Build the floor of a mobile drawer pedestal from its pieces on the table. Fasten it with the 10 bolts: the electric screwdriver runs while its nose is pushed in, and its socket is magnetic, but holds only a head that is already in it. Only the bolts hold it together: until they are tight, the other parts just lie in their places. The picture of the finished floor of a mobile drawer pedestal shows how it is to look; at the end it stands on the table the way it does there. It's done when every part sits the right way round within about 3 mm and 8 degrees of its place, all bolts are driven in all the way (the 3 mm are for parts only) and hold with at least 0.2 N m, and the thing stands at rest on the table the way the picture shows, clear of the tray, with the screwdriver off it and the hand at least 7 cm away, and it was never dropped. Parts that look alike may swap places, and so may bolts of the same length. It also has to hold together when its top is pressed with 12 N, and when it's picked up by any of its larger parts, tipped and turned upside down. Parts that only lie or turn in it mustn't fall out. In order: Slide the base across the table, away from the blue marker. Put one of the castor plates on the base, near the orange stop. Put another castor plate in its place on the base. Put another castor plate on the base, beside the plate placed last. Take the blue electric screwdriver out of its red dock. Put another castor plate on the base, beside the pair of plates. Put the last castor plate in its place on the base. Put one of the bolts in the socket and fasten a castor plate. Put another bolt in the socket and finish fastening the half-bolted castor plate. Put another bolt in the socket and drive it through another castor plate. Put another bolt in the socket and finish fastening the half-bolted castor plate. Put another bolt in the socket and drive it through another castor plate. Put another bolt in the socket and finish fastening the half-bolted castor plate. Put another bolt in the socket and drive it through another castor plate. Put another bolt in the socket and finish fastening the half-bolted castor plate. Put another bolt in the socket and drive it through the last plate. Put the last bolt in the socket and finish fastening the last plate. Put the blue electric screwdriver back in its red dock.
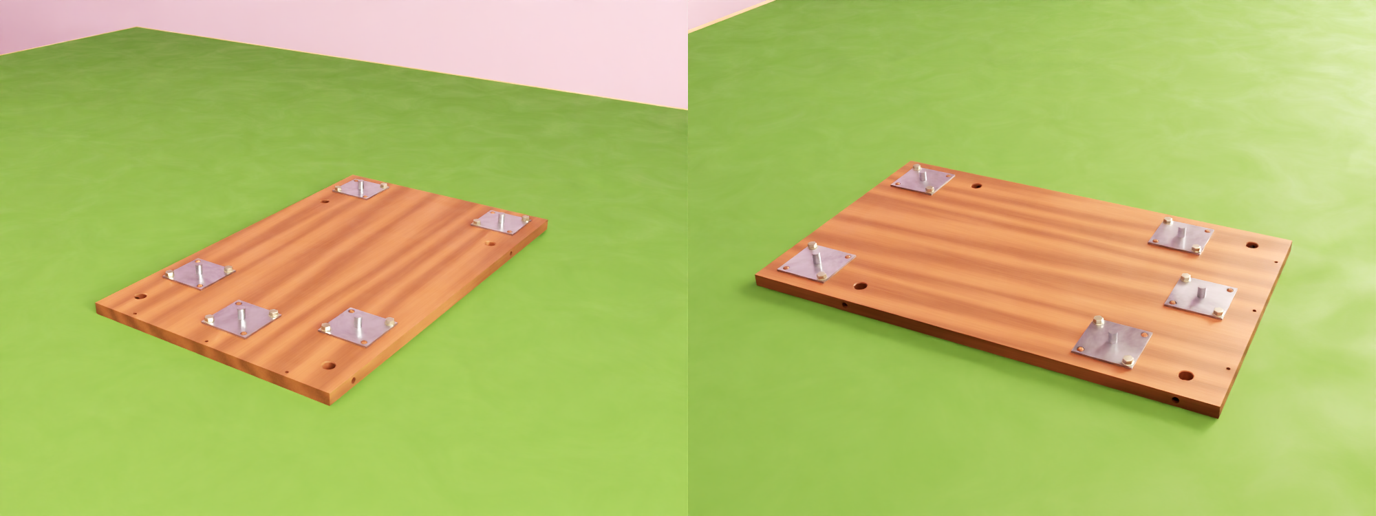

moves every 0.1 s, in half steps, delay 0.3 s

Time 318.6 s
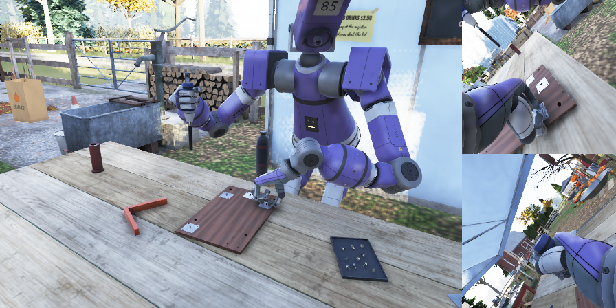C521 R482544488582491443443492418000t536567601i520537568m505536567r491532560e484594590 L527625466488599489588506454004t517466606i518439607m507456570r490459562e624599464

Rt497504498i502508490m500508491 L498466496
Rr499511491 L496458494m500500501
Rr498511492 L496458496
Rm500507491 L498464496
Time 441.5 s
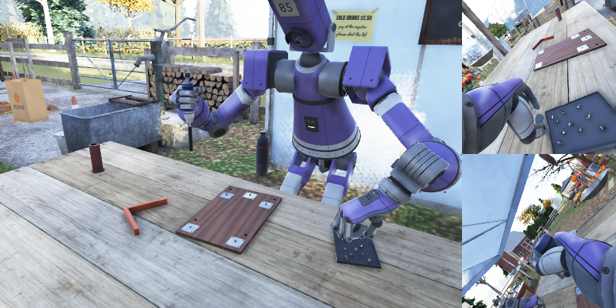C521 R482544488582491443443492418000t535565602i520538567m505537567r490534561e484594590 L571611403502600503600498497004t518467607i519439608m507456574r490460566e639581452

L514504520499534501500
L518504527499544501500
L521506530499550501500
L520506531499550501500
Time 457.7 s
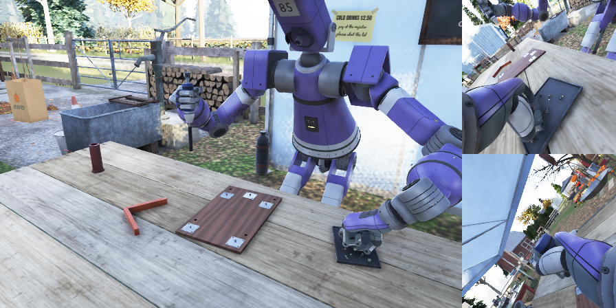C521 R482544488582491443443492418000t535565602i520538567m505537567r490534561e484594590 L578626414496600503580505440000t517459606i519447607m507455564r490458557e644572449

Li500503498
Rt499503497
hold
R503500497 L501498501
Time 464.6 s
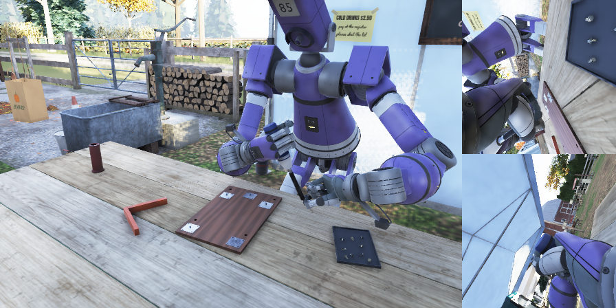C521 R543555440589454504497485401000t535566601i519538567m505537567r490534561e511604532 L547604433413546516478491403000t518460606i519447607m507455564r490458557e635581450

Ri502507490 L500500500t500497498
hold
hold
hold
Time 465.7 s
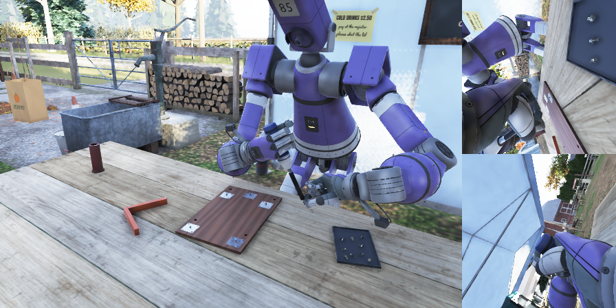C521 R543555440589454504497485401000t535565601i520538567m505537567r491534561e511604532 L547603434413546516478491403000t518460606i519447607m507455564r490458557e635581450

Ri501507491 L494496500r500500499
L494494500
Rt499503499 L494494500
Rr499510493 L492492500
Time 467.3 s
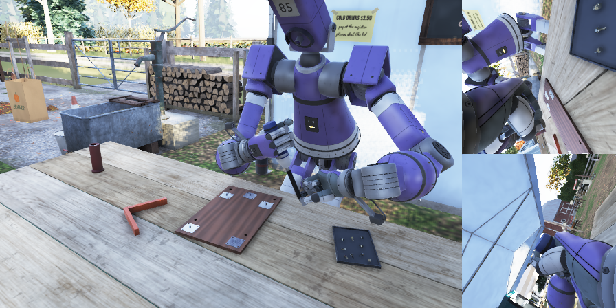C521 R542554440590456504497484401000t535565602i520538568m505537567r490534561e510603532 L544601434413547516478492403000t519459606i519447607m507455563r490457556e633581449

Li500504498m500500501r500500501
Lt498496498i501505498m500500499
Rr500510493 Lt498498499i501503499r500500499
Lm499500500r499500500
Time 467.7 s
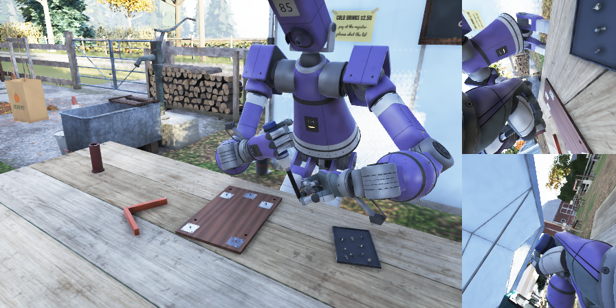C521 R542554440590456504497484401000t535566601i520538567m505537567r490534561e510603532 L544601434413547516478492403000t519459606i519447607m507455566r490458558e633581449

Rt499502499 Lm500500501r500500501
Ri501506490r499510493 L500496500t497497498r500500501
L506500500i500503498
L508504500m500500499r500500499
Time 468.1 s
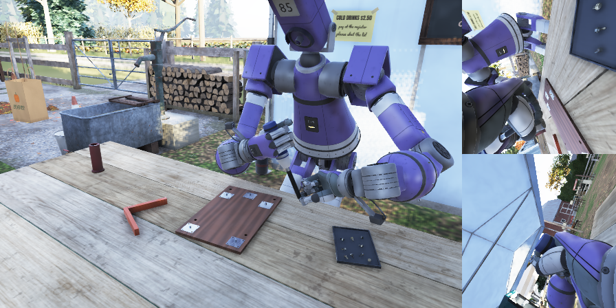C521 R542554440590456504497484401000t535566601i520538567m505537567r491534561e510603532 L544601434413547516478492403000t519459606i520447607m507455565r490458558e633581449

L511508500i500503499
Rt499502499 L511510500t498498499
L510512499i500502499m500500501
Ri501507490 L510512499r500500501
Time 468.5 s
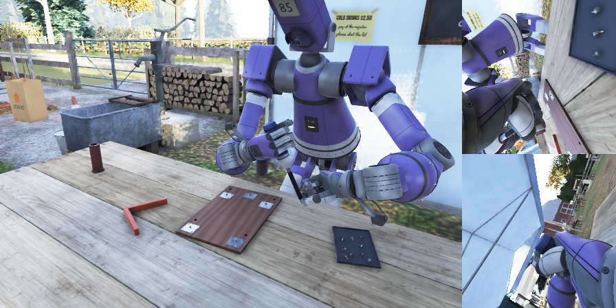C521 R543554440589455504497485401000t535565601i520538567m505537567r491534561e510604532 L545602433413546516478491403000t519459606i519447607m507455566r490458559e633581450

L510514499
L511514497t501498499m500501501
L511512497m500501501r500501501
Rr498510493 L516508496m500500501
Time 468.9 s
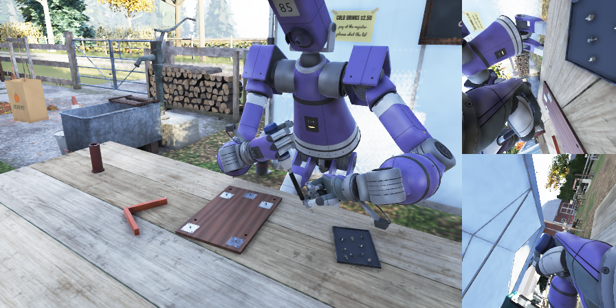C521 R543555440589454504497485401000t535565602i520538567m505537567r491534561e511604532 L547604433413546516478491403000t517459606i519447607m507455566r490458558e635581451

L518500496t501499500
L517498497m500500501r500500501
Ri502507490 L508498500
Li500501500
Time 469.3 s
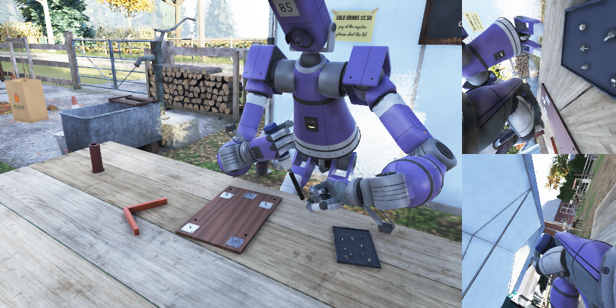C521 R543555440589454504497485401000t535565602i520538567m505537567r491534561e511604532 L550606433413546516478491403000t517459606i519447607m507456567r490459559e636581451

Rr499510493
Rt499503499
Lt500498499
hold
Rm500506491
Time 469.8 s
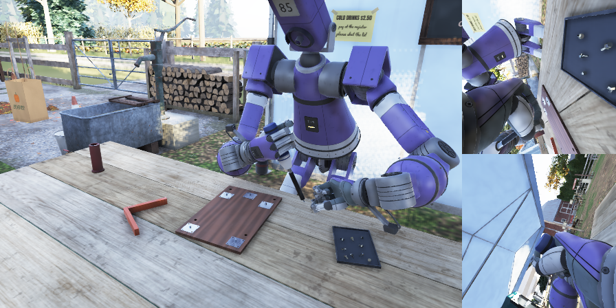C521 R543555440589454504497485401000t535565602i520538567m505537567r490534561e511604532 L552606432413546516478491403000t517459606i519448607m507456567r490459560e638581452

hold
hold
Ri501507490
Rr500510493
hold
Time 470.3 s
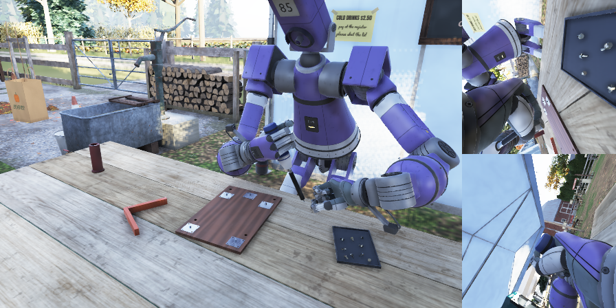C521 R543555440589454504497485401000t535565602i520538567m505537567r490534561e511604532 L552606432413546516478491403000t517458606i519448607m507456568r490459560e638581452

hold
hold
Rt498503497
hold
hold
Rr499510492
hold
Rt499503499
Rr498510493
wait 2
Ri501507491
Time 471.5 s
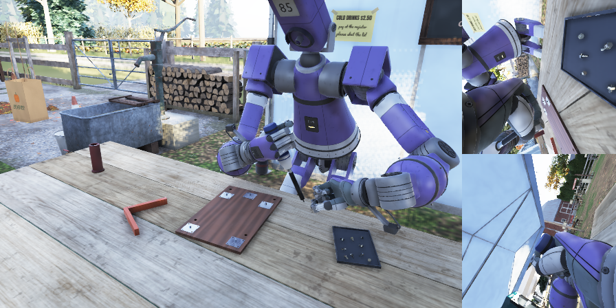C521 R543555440589454504497485401000t535565601i520538567m505537567r491534561e511604532 L552606432413546516478491403000t517458606i519448607m507456568r490459560e638581452

hold
hold
Rr499510493
hold
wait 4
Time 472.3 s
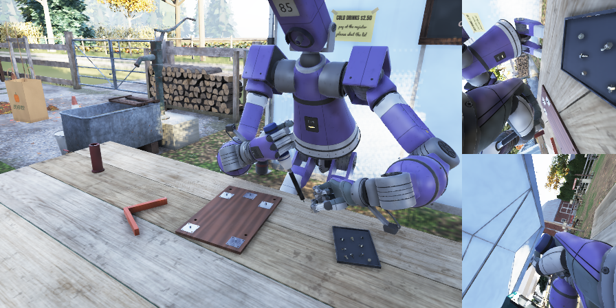C521 R543555440589454504497485401000t535565602i520538568m505537567r490534561e511604532 L552606432413546516478491403000t517458606i519448607m507456568r490459560e638581452

R499500504500500503500 Lt501501500i500498500m500500502r500500502
R496502513500500506500 L503500500t500503500i499496500m500501504r500501504
R490506530503500511500r500510493e462500530 L507500499t500509502i499491501m500502504r500501505
R483512548506500517500e438498551 L513500499499498499500t500508501m499501504
R475520568507500524500 L516500499497490497500t500506500r500500502
R470524581507498530500 L517498500497480494500
R466526591507498533500 L517498500497466492500m500499501
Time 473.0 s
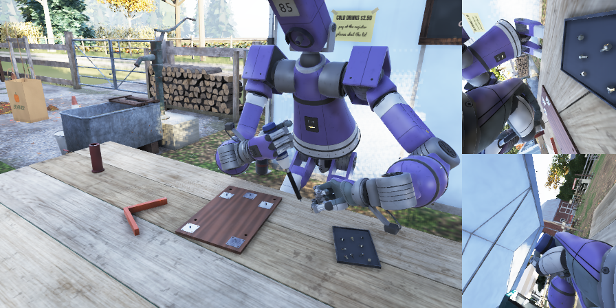C521 R542556442590457504497486401000t535565602i520538568m505537567r490534561e508604535 L553606432413546516478491403000t517461606i519444607m507457571r490460564e638581452

R465526592507498533500 L516498501497452486500e576470528
R466528591507498533500t499503497 L513498501496440482500m500499501
R469530582506498528500i501506490r499510492 L511496500494434480500
R470532567506498520500 L510498501494432480500
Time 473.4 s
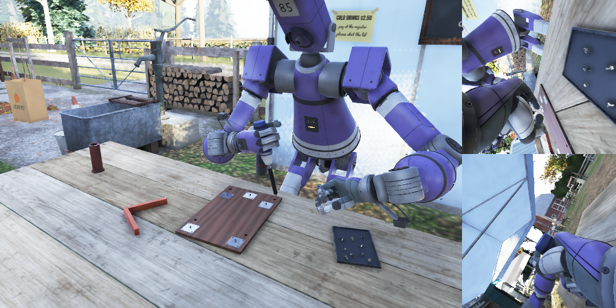C521 R536561458597475502499492400000t535565602i520538568m505537567r491534561e493603551 L556606431413550502492490401004t517467606i518439608m506458573r490460566e646579455

R473532552503498514500 L510498501493430479500
R479528535 L507498501494432480500
R484524521t499503499 L504496501494436483500
R490520510r498510493 L507498499500436483500e492518500
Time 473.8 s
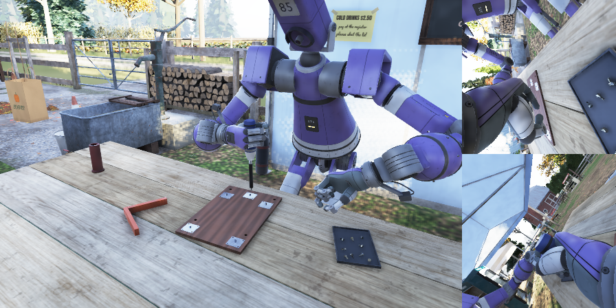C521 R530568475600493501501497400000t535566601i520538567m505537567r491534561e484598569 L559606430430561464534484407004t517467606i518439608m506457574r490460566e662569460

R496516504t499502499 L507498496504434482500
R499510501 L508498489510428482500
R500504500 L510496484514428483500
L511500486520430483500
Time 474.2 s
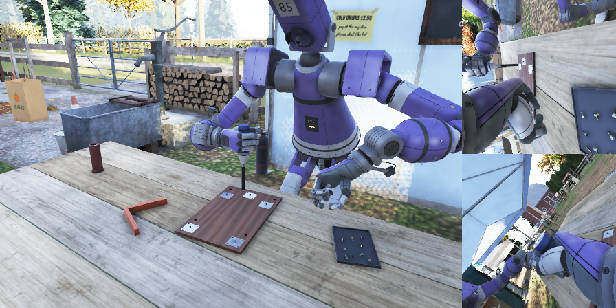C521 R527574481600496501501497400000t535565602i520538567m505537567r491534561e485598576 L561606429463567436569474433004t517467606i518439608m506457574r490460566e665564460

R500500500m501506491 L513502484521432484500
L514502483524432487500
L518506482527434493500
Rr499510493 L524508479533434501500
